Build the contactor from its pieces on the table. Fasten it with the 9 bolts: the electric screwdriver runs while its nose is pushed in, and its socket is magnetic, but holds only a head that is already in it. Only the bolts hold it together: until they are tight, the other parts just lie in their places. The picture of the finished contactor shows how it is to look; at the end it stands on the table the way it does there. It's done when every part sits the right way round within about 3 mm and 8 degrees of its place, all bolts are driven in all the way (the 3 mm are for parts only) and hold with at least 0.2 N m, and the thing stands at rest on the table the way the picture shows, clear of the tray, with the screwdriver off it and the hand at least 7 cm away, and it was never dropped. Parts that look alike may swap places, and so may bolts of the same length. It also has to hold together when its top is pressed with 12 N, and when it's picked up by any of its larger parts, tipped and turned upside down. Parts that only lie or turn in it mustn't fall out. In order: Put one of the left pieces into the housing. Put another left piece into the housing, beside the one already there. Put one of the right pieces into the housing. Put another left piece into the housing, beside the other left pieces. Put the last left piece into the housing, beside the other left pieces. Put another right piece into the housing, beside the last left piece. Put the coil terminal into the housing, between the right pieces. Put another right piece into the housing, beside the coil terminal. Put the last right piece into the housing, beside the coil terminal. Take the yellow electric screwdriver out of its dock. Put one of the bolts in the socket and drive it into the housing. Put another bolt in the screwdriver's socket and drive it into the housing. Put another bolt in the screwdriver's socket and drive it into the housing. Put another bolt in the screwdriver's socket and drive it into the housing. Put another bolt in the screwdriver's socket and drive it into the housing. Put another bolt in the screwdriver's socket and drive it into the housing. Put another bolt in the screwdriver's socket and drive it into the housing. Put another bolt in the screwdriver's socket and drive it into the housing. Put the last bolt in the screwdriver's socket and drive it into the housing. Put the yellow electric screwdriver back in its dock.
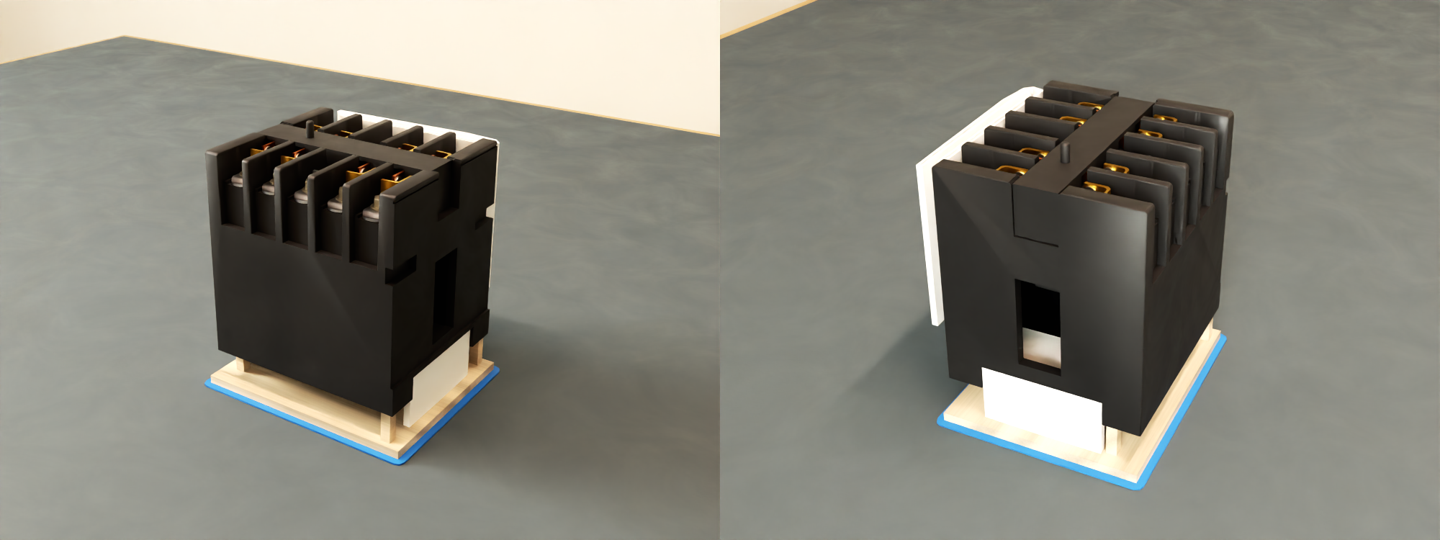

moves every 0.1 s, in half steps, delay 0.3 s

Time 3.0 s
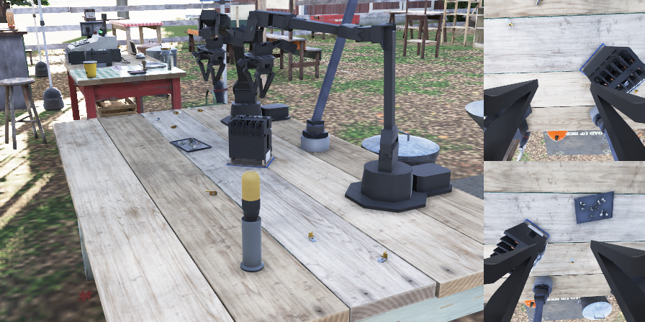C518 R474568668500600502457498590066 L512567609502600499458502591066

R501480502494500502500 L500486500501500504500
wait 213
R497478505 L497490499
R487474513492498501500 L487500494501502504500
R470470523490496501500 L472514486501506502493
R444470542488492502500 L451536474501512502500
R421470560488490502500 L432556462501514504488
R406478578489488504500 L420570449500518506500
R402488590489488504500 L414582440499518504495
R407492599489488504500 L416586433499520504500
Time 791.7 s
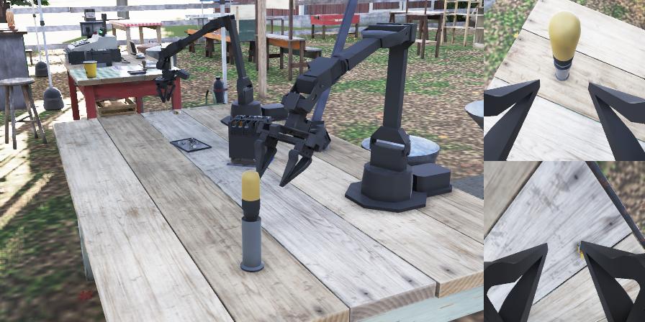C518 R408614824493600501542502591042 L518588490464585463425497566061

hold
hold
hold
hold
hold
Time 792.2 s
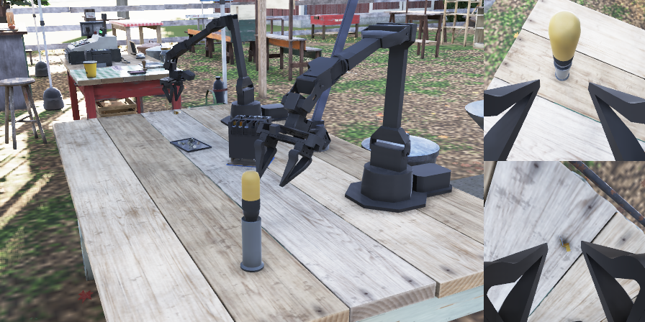C518 R412615827493600501554503584042 L518588490464585463425497566061

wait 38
R497486505499512504500
R499494504497524503500
R501500504491548503500
R503504503484570503500
R506508504479590501500
R508510504475604500500
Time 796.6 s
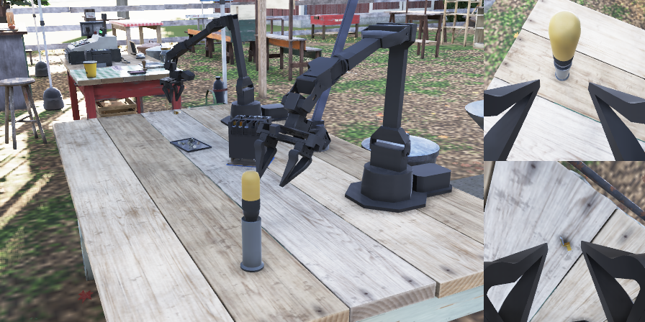C518 R412615827493600500562505578042 L518588490464585463425497566061

R508510504474610498500
R509512503473612496500
R509516501472606493500
R508522499472600491500
R506522500475582489500
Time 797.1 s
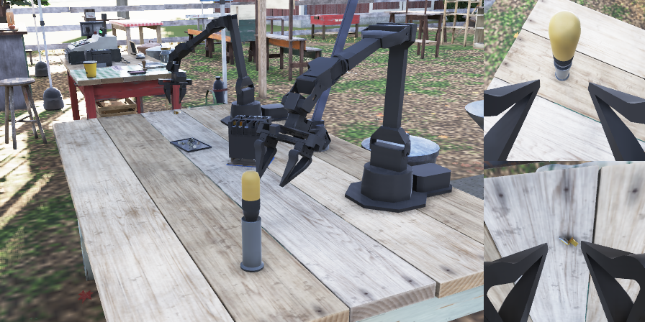C518 R414618828490599490598511519042 L518588490464585463425497566061

R506518500480562492500
R504510499488538496500
hold
hold
hold
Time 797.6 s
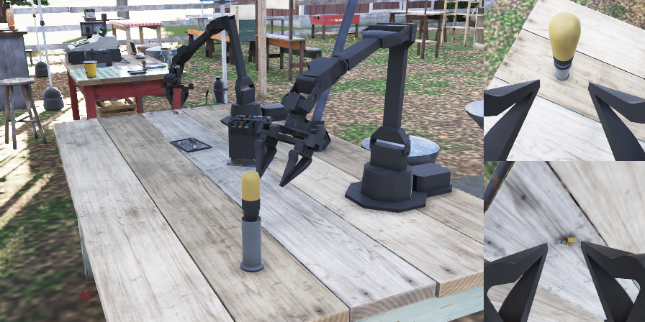C518 R415623827489597480594503465042 L518588490464585463425497566061

R499496504500504500500
hold
hold
hold
R497494505
hold
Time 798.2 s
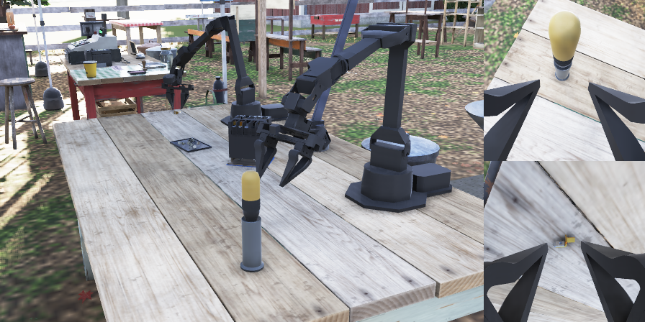C518 R416623827489597479592502462042 L518588490464585463425497566061

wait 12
R497496503
R496500501501500504500
R496508499
R495514497499500504500
R494518496
R494516496
R497512497499500503500
